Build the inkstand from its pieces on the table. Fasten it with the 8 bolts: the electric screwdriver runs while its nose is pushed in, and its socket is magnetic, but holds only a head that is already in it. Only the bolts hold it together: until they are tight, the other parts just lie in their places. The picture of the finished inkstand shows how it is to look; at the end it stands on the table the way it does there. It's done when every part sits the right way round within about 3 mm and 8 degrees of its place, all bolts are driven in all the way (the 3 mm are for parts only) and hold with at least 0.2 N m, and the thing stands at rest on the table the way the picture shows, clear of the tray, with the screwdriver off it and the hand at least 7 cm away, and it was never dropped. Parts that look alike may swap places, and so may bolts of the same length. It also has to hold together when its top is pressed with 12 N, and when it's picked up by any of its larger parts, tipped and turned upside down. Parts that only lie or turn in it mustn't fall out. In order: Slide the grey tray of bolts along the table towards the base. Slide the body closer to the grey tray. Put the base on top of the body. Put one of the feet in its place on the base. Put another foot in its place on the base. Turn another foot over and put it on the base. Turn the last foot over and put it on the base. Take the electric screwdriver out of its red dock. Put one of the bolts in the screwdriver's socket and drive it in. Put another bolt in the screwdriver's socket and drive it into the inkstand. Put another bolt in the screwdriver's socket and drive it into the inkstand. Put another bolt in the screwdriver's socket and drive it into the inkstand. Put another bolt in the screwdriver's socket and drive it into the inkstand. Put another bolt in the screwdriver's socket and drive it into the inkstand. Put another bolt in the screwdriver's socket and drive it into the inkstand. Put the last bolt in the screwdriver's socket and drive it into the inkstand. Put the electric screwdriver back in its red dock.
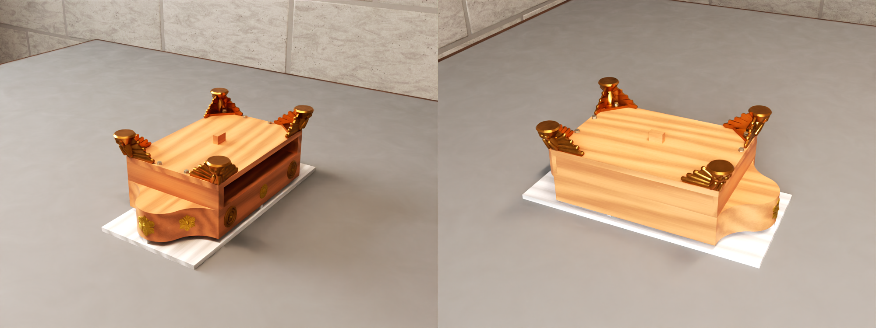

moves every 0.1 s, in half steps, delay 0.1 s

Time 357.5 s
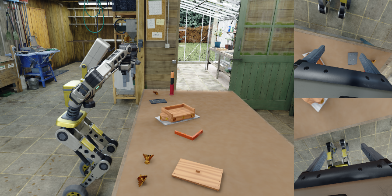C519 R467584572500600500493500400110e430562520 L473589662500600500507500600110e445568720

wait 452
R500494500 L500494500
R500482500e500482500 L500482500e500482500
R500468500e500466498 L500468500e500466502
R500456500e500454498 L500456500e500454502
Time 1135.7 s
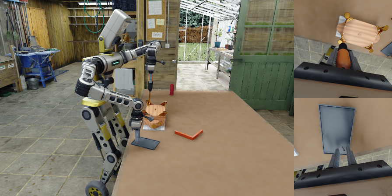C519 R486652513500600500488500401021e421569501 L507592615497600507493506400034e519532682

L500502502
hold
L500502500
hold
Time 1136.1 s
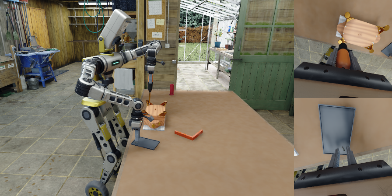C519 R486652513500600500488500401021e421569501 L507593615497600507493506400034e519533682

hold
hold
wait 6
L500502500
L500508500
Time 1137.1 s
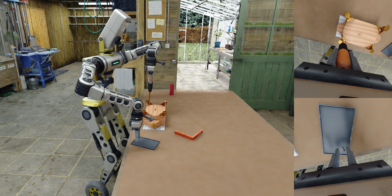C519 R486652513500600500488500401021e421569501 L507593615496600507493507400034e520533682

L498512500
L498512500
L500510502
L500516502
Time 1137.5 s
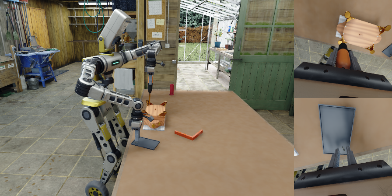C519 R486652513500600500488500401021e421569501 L507595615497600507493507400034e520534682

L500516502
L500514500
L500516500
R500500500 L498518502
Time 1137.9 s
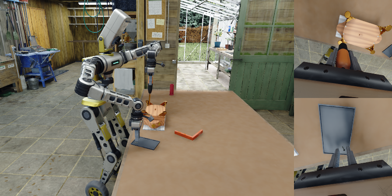C519 R486652513500600500488500401021e421569501 L507596615497600507493507401034e520534682

L500518502498500500500
hold
hold
hold
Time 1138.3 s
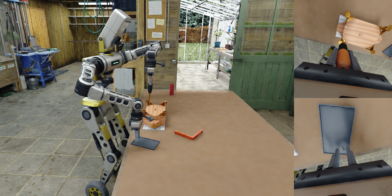C519 R486652513500600500488500401021e421569501 L507596615497600507493507400034e520534682

hold
hold
hold
Le510538503
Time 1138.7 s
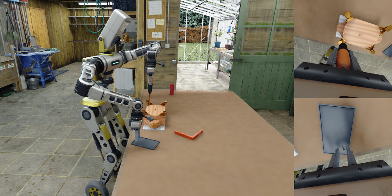C519 R486652513500600500488500401021e421569501 L507596615497600507493507400034e520534682

L500518500
hold
hold
hold
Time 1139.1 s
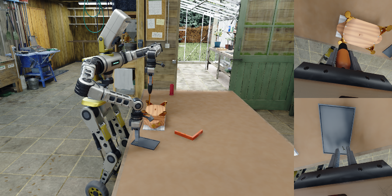C519 R486652513500600500488500401021e421569501 L507596615497600507493507400034e521538682

L500518502
hold
hold
hold
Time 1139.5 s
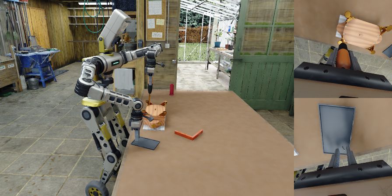C519 R486652513500600500488500401021e421569501 L507596615497600507493507400034e521538682

L500518500
hold
hold
hold
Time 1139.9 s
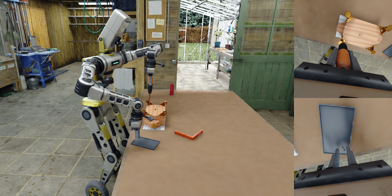C519 R486652513500600500488500401021e421569501 L507596615497600507493507400034e521538682

hold
L500518502
hold
R502502500
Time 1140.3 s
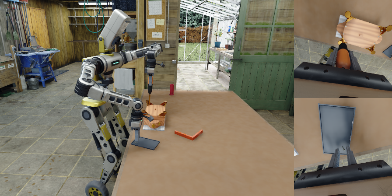C519 R486652513500600500488500401021e421569501 L507596615497600507493507400034e521538682

R502516500500498502500
R502530502500496502491
R502534502
R502528502
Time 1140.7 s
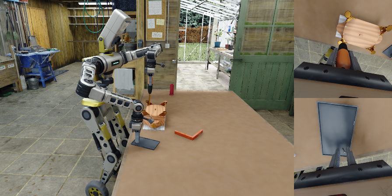C519 R486657513499600500489500401012e423571502 L507597615497600507493507400034e521538682

R502516500
hold
hold
R500504500500500500487 L500518500
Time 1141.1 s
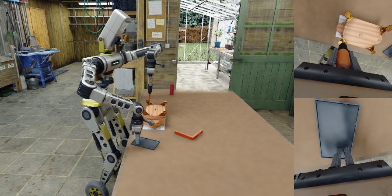C519 R487658514500600500490500401012e423572502 L507597615497600507493507400034e521539682

hold
R500504498
hold
hold
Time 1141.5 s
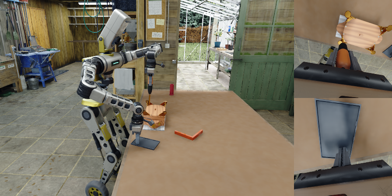C519 R487658514500600500490500401001e423572502 L507597615497600507493507400034e521539682

L500518500
hold
L500520502
hold
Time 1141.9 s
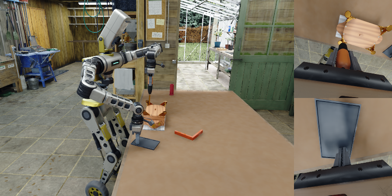C519 R487658514500600500490500401001e423572502 L506597615497600507493507400034e521539682

hold
hold
hold
hold
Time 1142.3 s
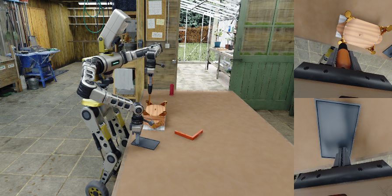C519 R487658514500600500490500401001e423572502 L507597615497600507493507400034e521539682

hold
hold
hold
hold
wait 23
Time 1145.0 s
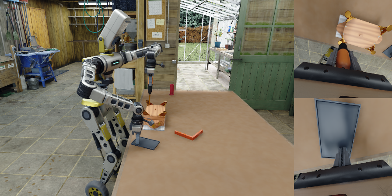C519 R487658514500600500490500401001e423572502 L507597615497600507493507400034e521539682

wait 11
R500500498 L500518500
R500486498 L500512500
R500468500502502500500 L500504500
R503456510506516504500 L500494500
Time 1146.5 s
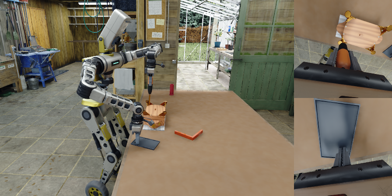C519 R486657513500600500490500401001e423572502 L507597615497600507493507400034e521539682

R505452520513532507500 L500484498
R508456529519548513500 L502474498
R511458539525562514500 L502458498
R513462545527570516500 L503452486490504503500
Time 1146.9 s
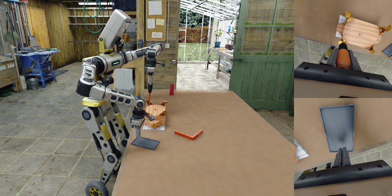C519 R488647517496600509468507406001e423569501 L507594615496600507493506400034e521537682

R513462545527570516500 L504452472478510504500
R515462543527570516500e502492500 L509462453464516507500
R515460543527570516500 L511478437454522507500
R519458543527570516500 L515490429450524508500
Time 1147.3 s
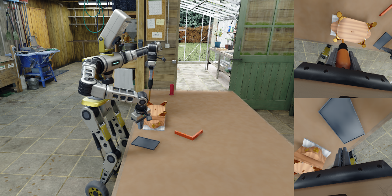C519 R490639527495595532424517437001e424568501 L508584609493599492486491401034e520536685

R519458543527570516500 L517496427449524510500
R517458541527570514500 L519502426451522510500
R517460541527570514500 L519508430452520508500
R519462537525566514500 L515510435458518507500
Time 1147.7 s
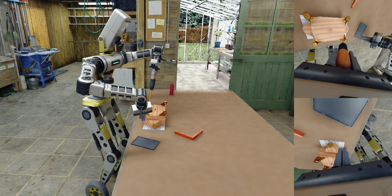C519 R495629536506586550402514488001e421567501 L511583593483589458471455415034e522547687

R519466533523560514500 L514512443466514505500
R516480531519548511500 L505516456478510504500
R514498531515534507500 L498520468488506503500
R514512527508518503500e508500499 L492518479
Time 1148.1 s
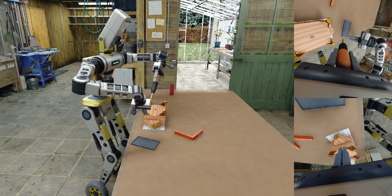C519 R499623544523578558407502536001e416567500 L514587580473575440465434433034e524558684

R509518519 L495514486498500500500e501504492
R505512510 L497506492498500500500
hold
hold
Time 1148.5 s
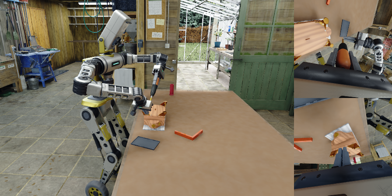C519 R501625548526577559408500540001e418567500 L513589578473575439465433434034e524559683

hold
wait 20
R498500502
R497500508
R495500510
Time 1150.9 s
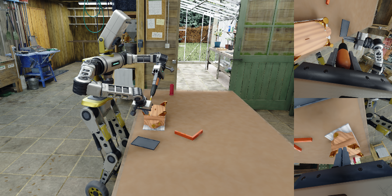C519 R500625548526577559408500540001e418567500 L513590578473574439465433434034e524559683

R499496510
R500494506
R502494502
hold
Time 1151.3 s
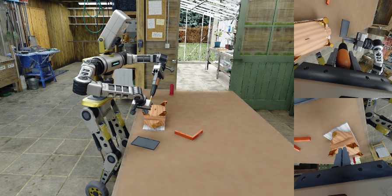C519 R500625550525577559408500540001e418567500 L513590578473574439465433434034e524559683

R500498500
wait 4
R500500502
R500496504
R503494508
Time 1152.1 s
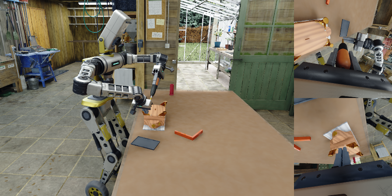C519 R500624550525577559408500540001e418567500 L513590578473574439465433434034e524559683

R503492508
R502492506
R502490506
R503490508
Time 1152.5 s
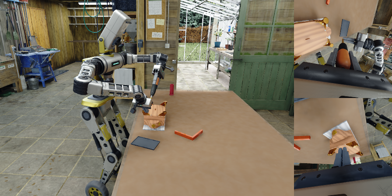C519 R500623551525577558409500540001e418567500 L513589578473575439465433434034e524559683

R505488510
R505488512
R505490512
R505490512
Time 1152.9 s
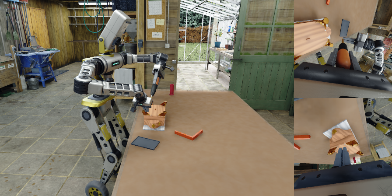C519 R501622552525578558409500540001e419566500 L513589578473575439465434434034e524558683

hold
hold
hold
R502494506
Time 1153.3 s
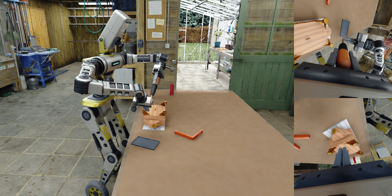C519 R501622552525578558409500541001e419566500 L514589578473575439465434434034e524558683

R500498504
R498502500
R498504498
R498506496
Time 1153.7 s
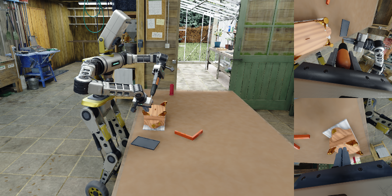C519 R501622552525577558408500540001e419566500 L513589578473574439465433434034e524559683

hold
hold
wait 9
R500502500500500500515
hold
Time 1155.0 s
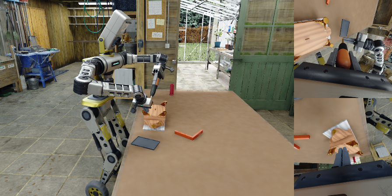C519 R501623551526577559408500540001e418567500 L513590578473574439465433434034e524559683

hold
hold
hold
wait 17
R498498500 L500496504
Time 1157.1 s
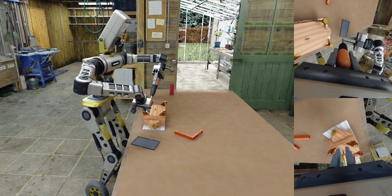C519 R501623551526577559408500540016e419567500 L513590578473574439465433434034e524559683

R495488492 L505486516502498500500
R491480481496502502500 L512476531510494497500
R478480468487508509500 L525470560529484490500
R463486457477516516500 L533470586549472484500
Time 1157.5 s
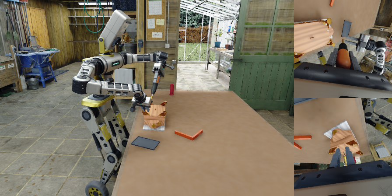C519 R499621549525578557409499541016e417566500 L515587583476579443466438429033e524557685

R450494444466522525500 L539474595561466481500
R441502436458528531500 L545484595563464481500
R439504436456528531500 L546494583559468482500
R442502442458526529500 L541502567549472484500
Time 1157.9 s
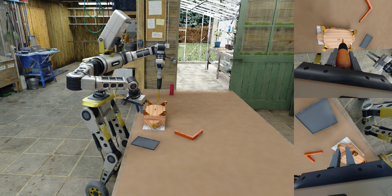C519 R488620536517594530418496558016e411561499 L524582603498598479481480404034e521541686

R450498450464522525500 L530520546535480489500
R461498461471518520500 L520536527519488493500
R472500474479514516500 L511538511510496497500
R483500483487508509500 L504530504
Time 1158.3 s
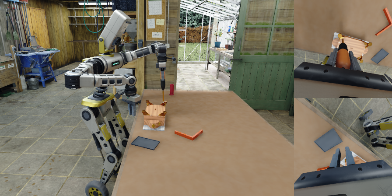C519 R478619527503600505429499570016e409559499 L530588611507600502493502400034e520537682

R491498491494504504500 L502516500500500500500
hold
hold
hold
hold
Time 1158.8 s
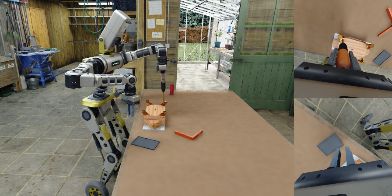C519 R477619525500600501431500572016e409559499 L530591611507600503493503400034e521538682

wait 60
L500500502
L502502504
L502504504
L502502504
L502502502
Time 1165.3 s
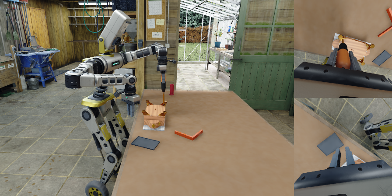C519 R477619525500600501431500572016e409559499 L530592612507600502493503400034e521539682

L500502502
L500502500
hold
L498500500
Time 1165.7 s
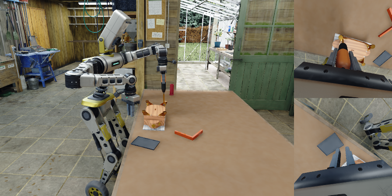C519 R477619525500600501431500572016e409559499 L531593612507600502493503400034e521539683

hold
hold
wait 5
L500500500
L500504500
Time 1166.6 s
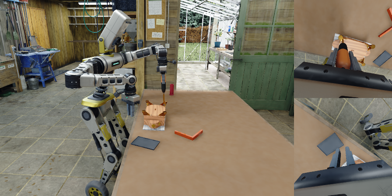C519 R477619525500600501431500572016e409559499 L531593612507600502493503400034e521539683

L500510500
L500512500
L500512502
L502514502
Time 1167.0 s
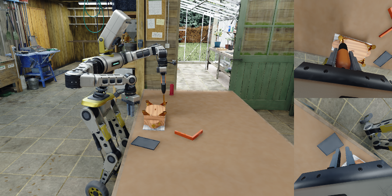C519 R477619525500600501431500572016e409559499 L531595612507600502493503400034e521540683

L502516502
L502516500
L500516500
L502518502
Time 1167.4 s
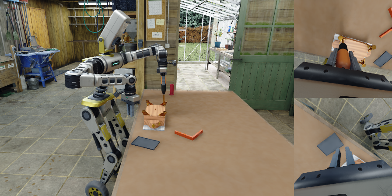C519 R476619525500600501431500572016e409559499 L531596612507600502493503400034e522541683

L502520502
hold
hold
hold
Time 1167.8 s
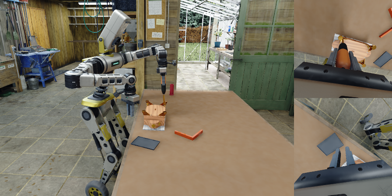C519 R476619525500600501431500572016e409559499 L531596612507600502493503400034e522541683

hold
L502520502
hold
Le506532502
